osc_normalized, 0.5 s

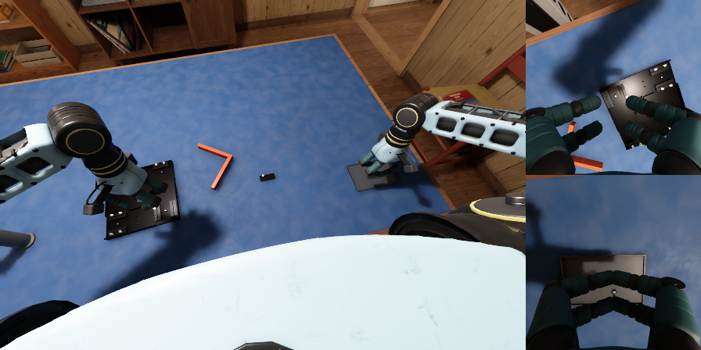R 313 -421 805, -21 1 -98, 3 100 1, 0, tips 19 -4 109, 19 4 109, -19 4 108, -19 -5 108. L 329 232 902, -20 7 -98, 33 94 0, 26, tips 19 21 109, 19 -21 109, -19 -21 109, -19 21 109. Base. Camera 113 -15 1369, 43 -10 -90, -22 -97 0

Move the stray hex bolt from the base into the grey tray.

[-0.021, -0.078, -0.051, 0.004, 0.002, 0.014, 1.00, 0.000, 0.005, -0.007, 0.000, -0.005, -0.006, 0.000, 0.000, 0.000, 0.000, 0.000, 0.000, 0.000, 0.000, 0.000, 0.000, 0.000, 0.000, 0.53, 0.000, 0.000, 0.000, 0.000, 0.000, 0.000, 0.000, 0.000, 0.000, 0.000, 0.000, 0.000, 0.000, 0.000, 0.000]
